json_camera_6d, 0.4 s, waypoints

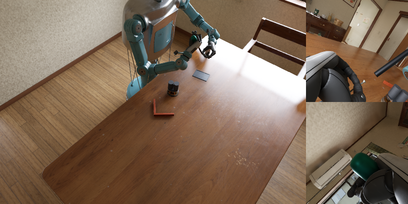R 269 -450 1497, 0 -99 17, 87 -9 -48, 0, tips 10 52 118, 20 35 117, 6 40 75. L 359 -325 1668, -79 61 -7, -55 -64 54, 0, tips 18 -41 106, 19 -54 107, 7 -45 66. Base. Camera 2031, 1 -61 -79
{"right": {"position": [0.269, -0.450, 1.497], "rotation": [-0.486, -0.148, -0.861, 0.874, -0.086, -0.478], "gripper": 0.000, "thumb": [0.010, 0.052, 0.118], "index": [0.020, 0.035, 0.117], "middle": [0.006, 0.040, 0.075]}, "left": {"position": [0.359, -0.325, 1.668], "rotation": [-0.288, -0.465, -0.837, -0.547, -0.637, 0.543], "gripper": 0.000, "thumb": [0.018, -0.041, 0.106], "index": [0.019, -0.054, 0.107], "middle": [0.007, -0.045, 0.066]}, "base": [0.000, 0.000, 0.000]}

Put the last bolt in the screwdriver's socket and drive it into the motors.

{"right": {"position": [0.270, -0.451, 1.498], "rotation": [-0.486, -0.158, -0.860, 0.874, -0.088, -0.478], "gripper": 0.000, "thumb": [0.019, 0.071, 0.108], "index": [0.023, 0.022, 0.108], "middle": [0.007, 0.040, 0.071]}, "left": {"position": [0.358, -0.325, 1.668], "rotation": [-0.290, -0.465, -0.837, -0.545, -0.638, 0.543], "gripper": 0.000, "thumb": [0.018, -0.042, 0.105], "index": [0.019, -0.052, 0.105], "middle": [0.007, -0.045, 0.066]}, "base": [0.000, 0.000, 0.000]}
